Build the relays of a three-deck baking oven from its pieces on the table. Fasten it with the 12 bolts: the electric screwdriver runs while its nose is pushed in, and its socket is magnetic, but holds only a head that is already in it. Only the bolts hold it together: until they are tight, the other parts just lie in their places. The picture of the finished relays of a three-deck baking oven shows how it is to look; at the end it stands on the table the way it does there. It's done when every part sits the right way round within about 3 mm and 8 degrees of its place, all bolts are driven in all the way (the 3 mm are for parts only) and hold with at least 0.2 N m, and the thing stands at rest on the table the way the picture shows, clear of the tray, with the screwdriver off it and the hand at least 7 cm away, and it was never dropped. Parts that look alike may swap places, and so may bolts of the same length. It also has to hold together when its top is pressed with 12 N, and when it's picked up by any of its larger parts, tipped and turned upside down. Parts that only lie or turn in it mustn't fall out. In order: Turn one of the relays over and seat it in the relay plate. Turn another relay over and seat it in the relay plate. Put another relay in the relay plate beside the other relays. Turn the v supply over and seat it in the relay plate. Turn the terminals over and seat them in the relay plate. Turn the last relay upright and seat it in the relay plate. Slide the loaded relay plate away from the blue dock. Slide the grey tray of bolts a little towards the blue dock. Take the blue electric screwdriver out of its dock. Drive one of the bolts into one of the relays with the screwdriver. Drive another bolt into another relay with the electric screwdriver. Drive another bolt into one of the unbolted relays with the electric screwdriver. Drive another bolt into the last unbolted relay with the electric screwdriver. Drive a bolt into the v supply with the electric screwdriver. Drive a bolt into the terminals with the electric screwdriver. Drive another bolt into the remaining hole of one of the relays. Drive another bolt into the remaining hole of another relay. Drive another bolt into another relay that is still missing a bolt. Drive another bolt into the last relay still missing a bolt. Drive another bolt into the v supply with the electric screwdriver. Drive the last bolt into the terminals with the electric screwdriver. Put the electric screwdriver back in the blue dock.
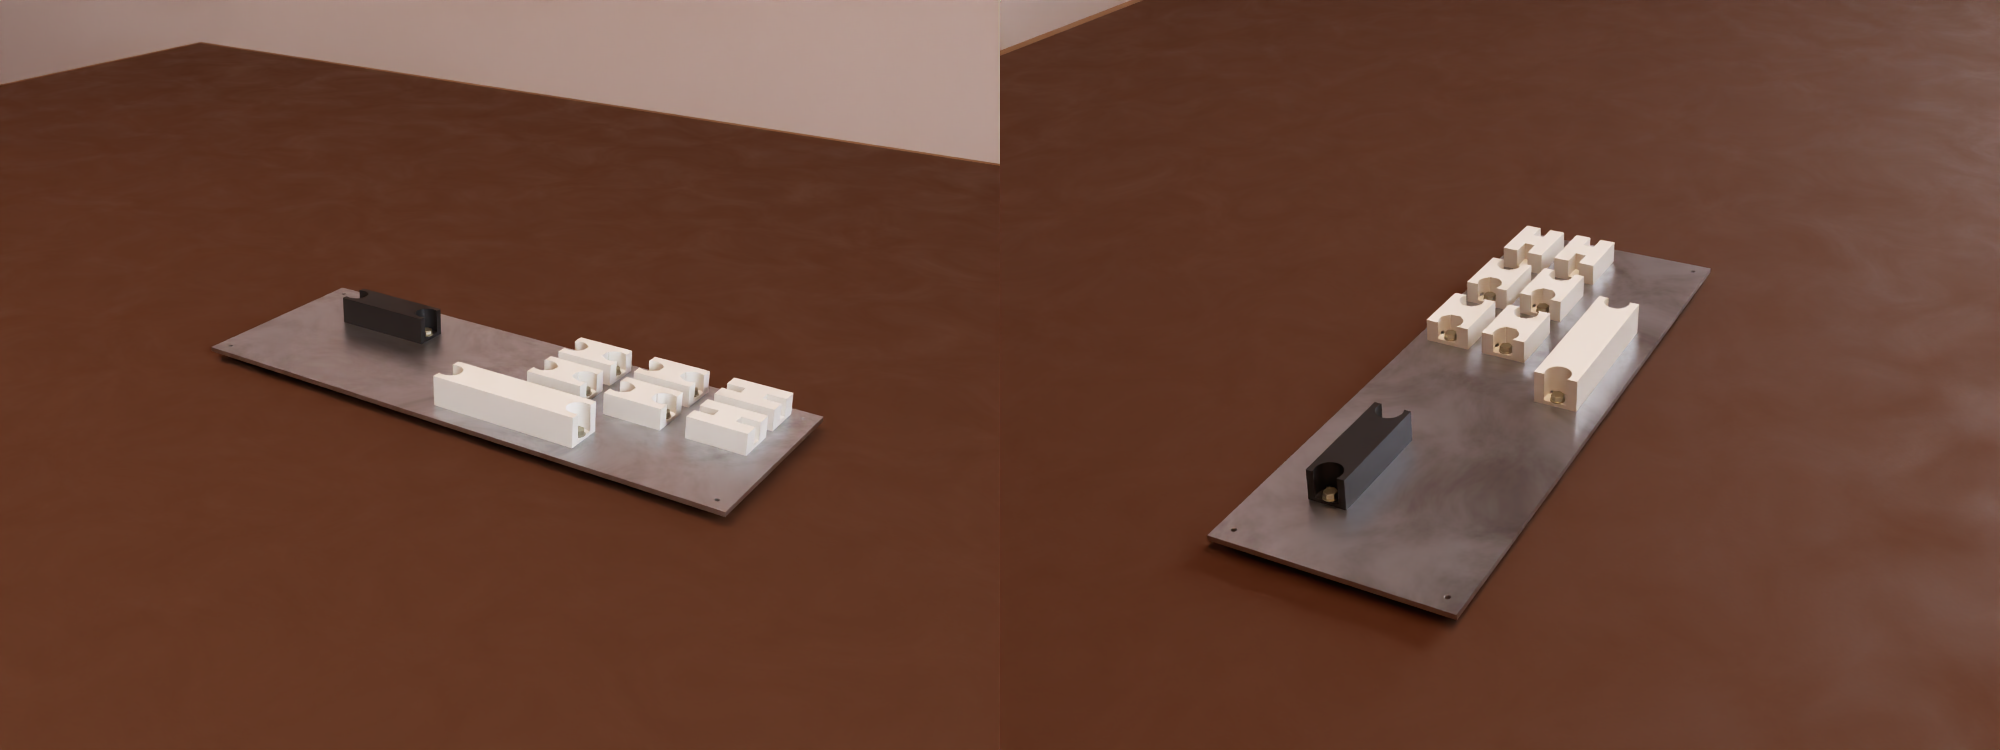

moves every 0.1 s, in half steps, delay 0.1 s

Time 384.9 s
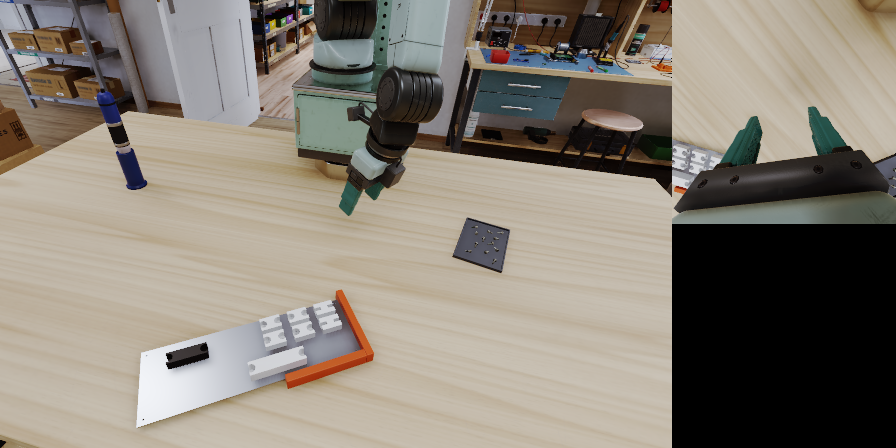C538 R511595391476594524571500570064e529467413

R396484515509512510500
R397484517511510510500
R396484520510510508503
R396486520508512508500e462506489
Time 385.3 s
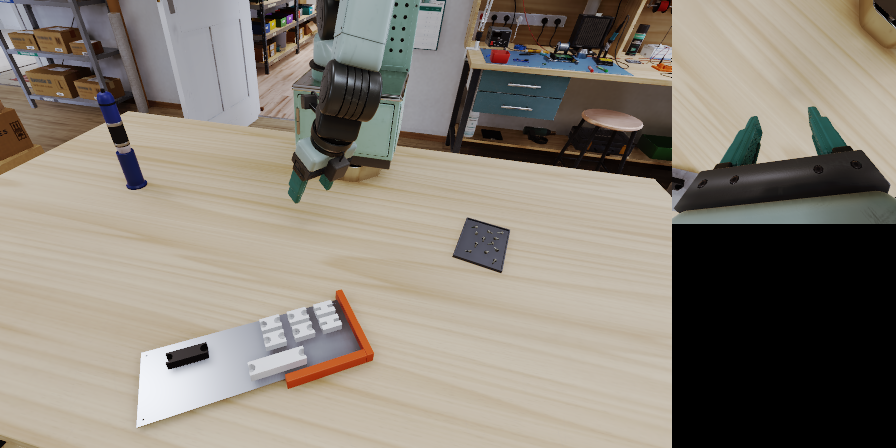C538 R488592394473590533577500564064e519466410

R394486522511512510500
R397486524511510510495
R396486528510510508500
R396484528510512508500
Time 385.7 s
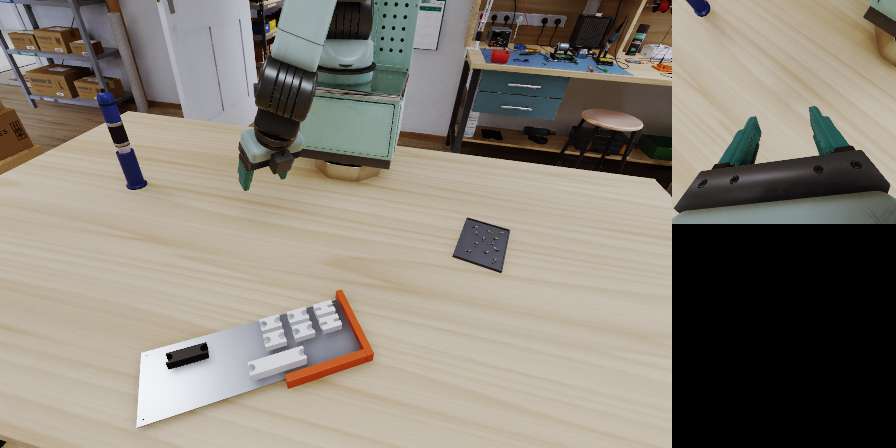C538 R468589399471586541582500558067e509468408

R396484530510512508506
R397484532510510508500
R397484534512510507500
R399484533512512507500
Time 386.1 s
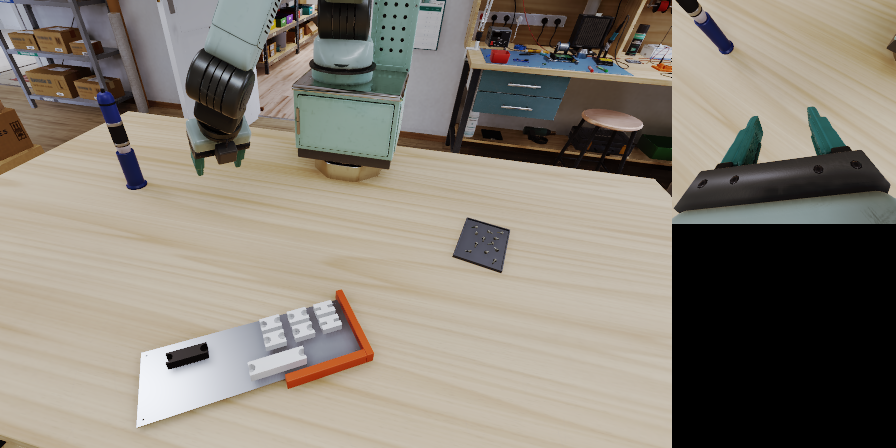C538 R442585406471581551587500550063e498471406

R398484536512512507500
R402486535512510507500
R402486535510510508500e450532493
R400484537510512506500
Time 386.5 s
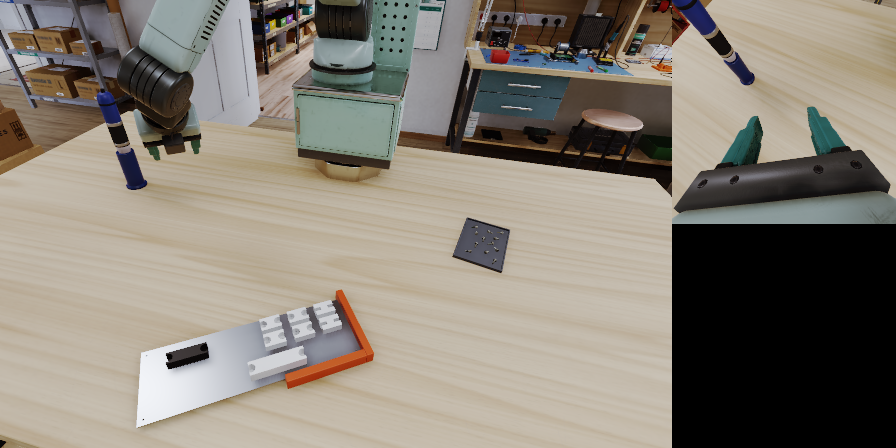C538 R420582413472574561591500542063e485476405

R400482537512512505500
R402484535512510505500
R405486532512510505500
R405486532512510505500
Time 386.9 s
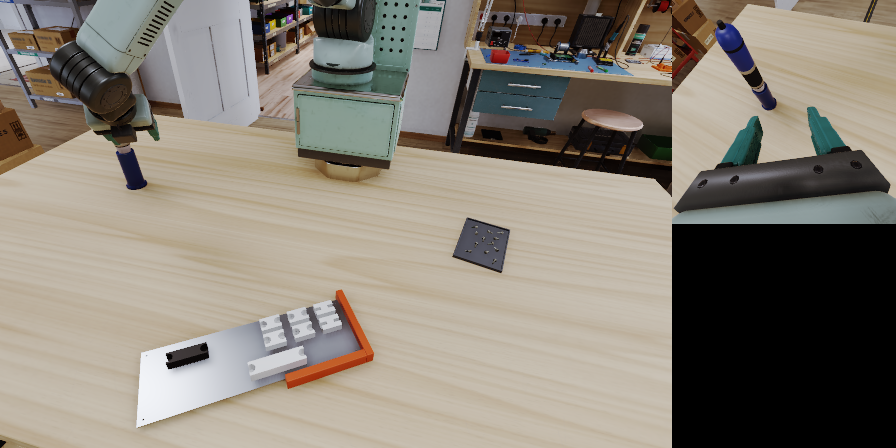C538 R398578421475567570594500534063e472484405

R424488526509508504500
R446490521507506502500
R466494511505502503500
R486498504502500501500
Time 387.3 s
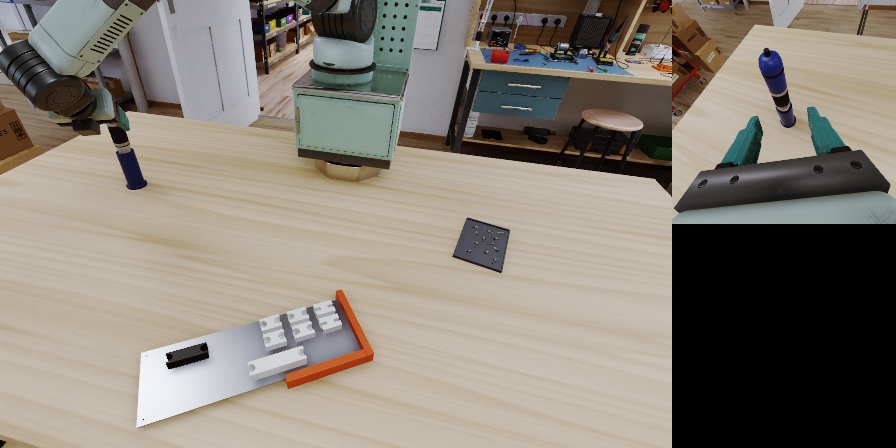C538 R383575426478562575596500528063e460493407

hold
hold
hold
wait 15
R499504502500500500503
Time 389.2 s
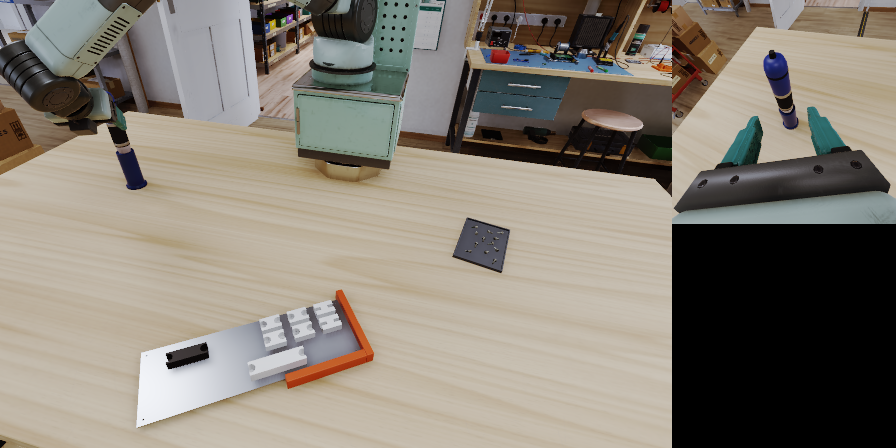C538 R382575426478562575596500528063e459494407

R496514516
R492524531500500500496
R490528540
R489530542500500500490
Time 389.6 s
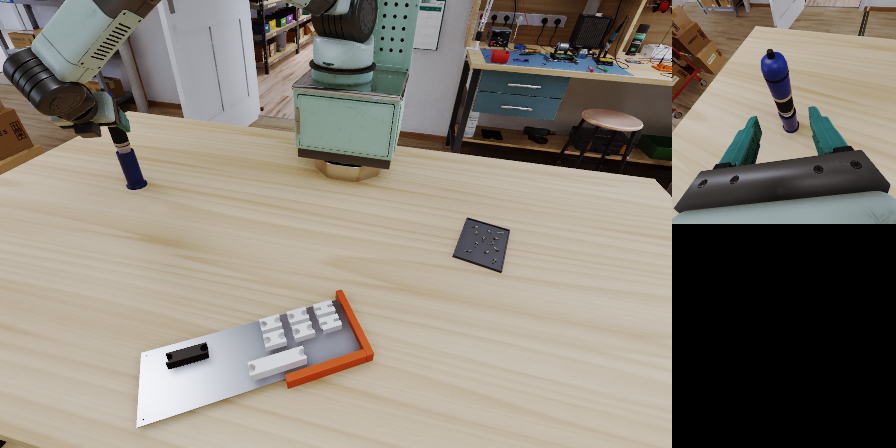C538 R381579431478562576596500528063e457495408

R489528538
R490526534502500501500
R491524529
R492520525500500500495
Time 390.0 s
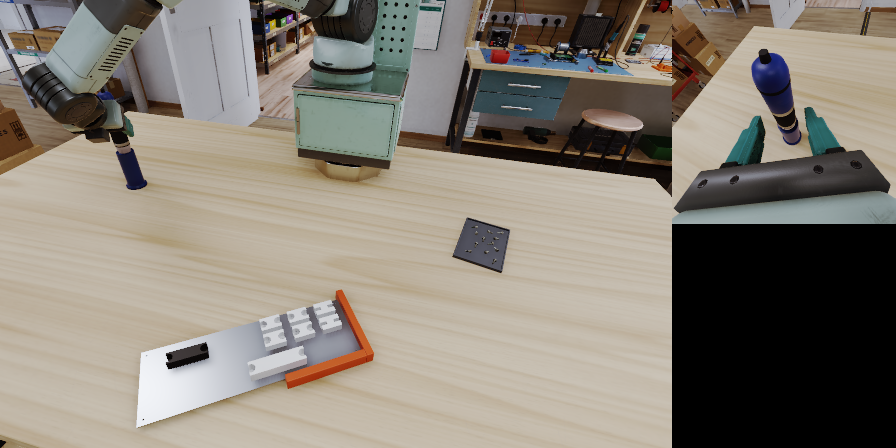C538 R379585439478561576596500528056e454498409

R494516522
R496514518
R499508511
hold
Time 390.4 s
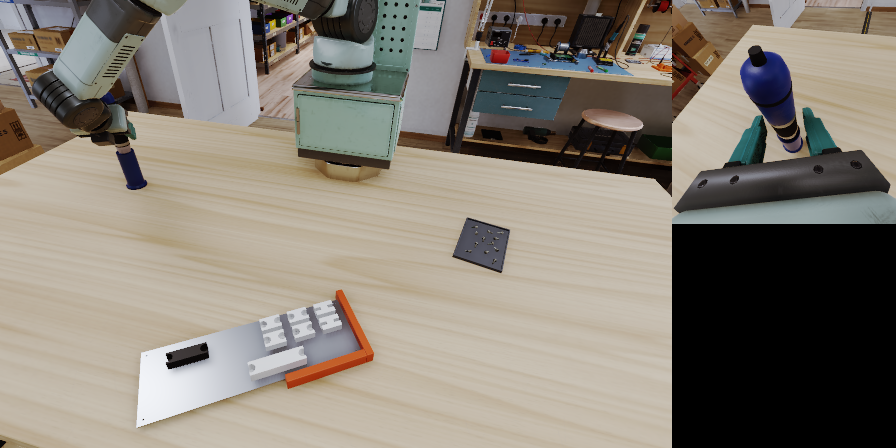C538 R378588443478561576596500528051e452500409

hold
R499500498500500500460
R499500498500500500460
R500500500500500500460
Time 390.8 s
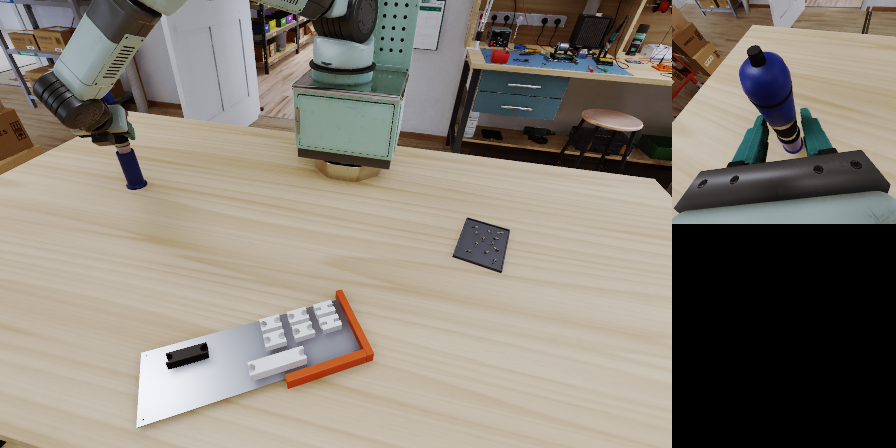C538 R378589443478561576596500528038e452500410

R500500500500500500468
hold
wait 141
Re490492511
R498498501e484484519
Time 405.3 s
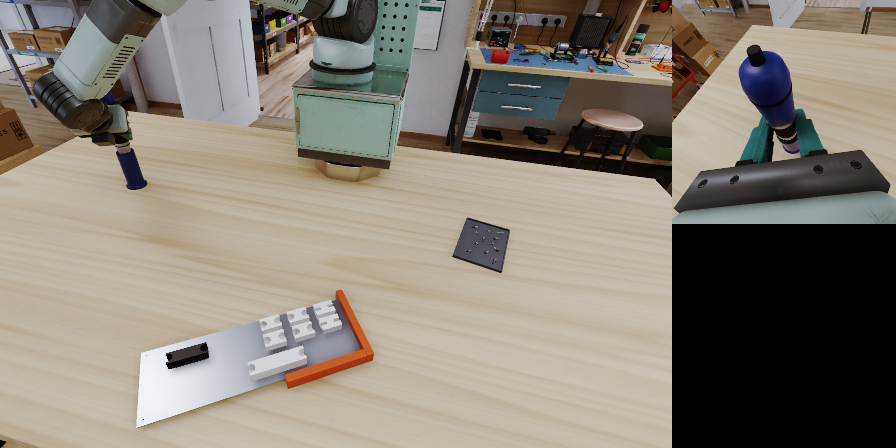C538 R378588443478561576596500528033e452500410

R498480501
R498456501
R502440499
R502432499
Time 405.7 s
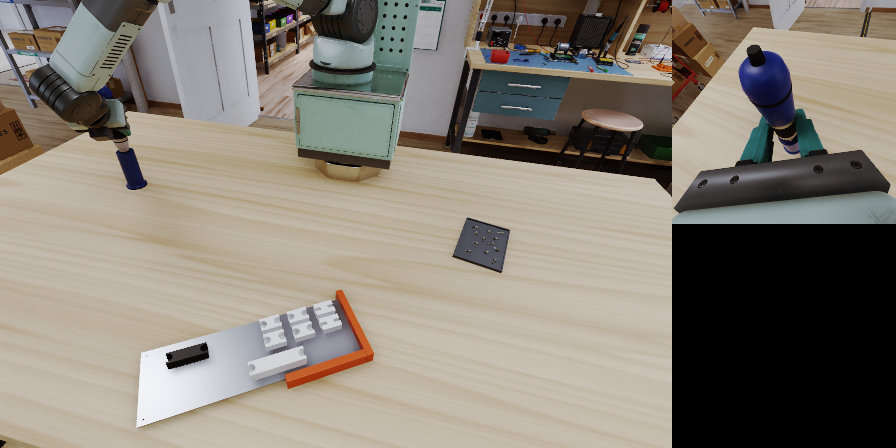C538 R377584444478561576596500528033e451495413

R500432500
R500432500
R502434499
R500432500
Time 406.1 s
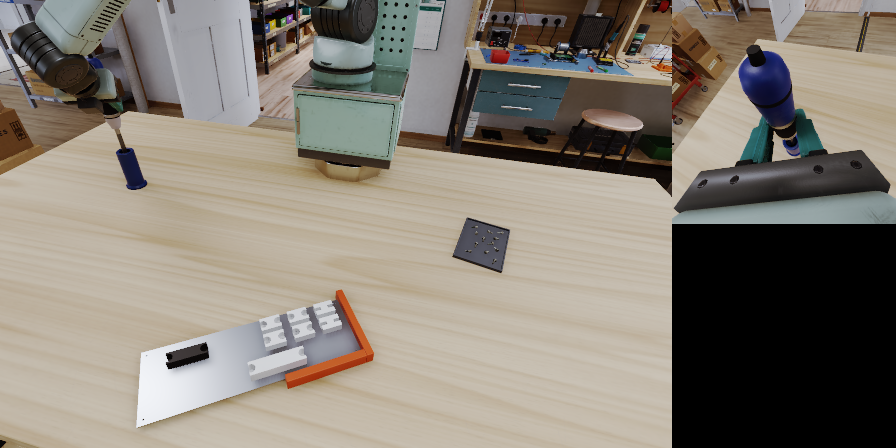C538 R378570444478561576596500528033e454485415

R500430500
R501426498
R515428494498502501500
R534436489493506498500
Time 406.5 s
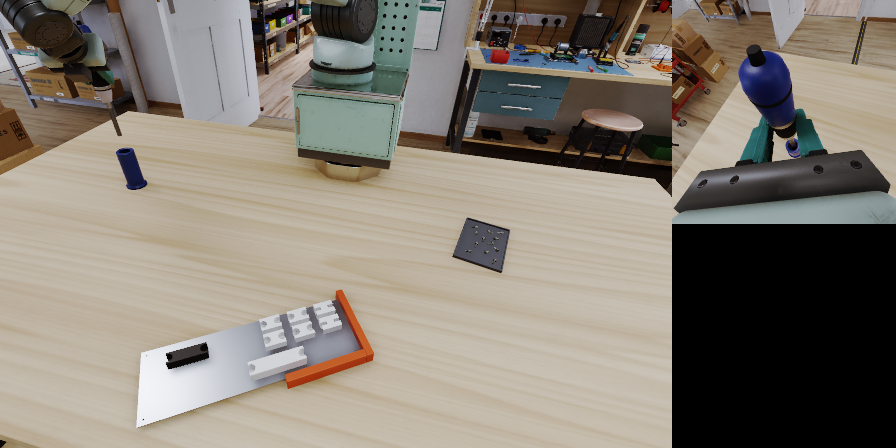C538 R378555443478561576596500528033e458477419

R557456483489510497500
R575478480487512497500
R589492476485514498500
R595498475484514496500
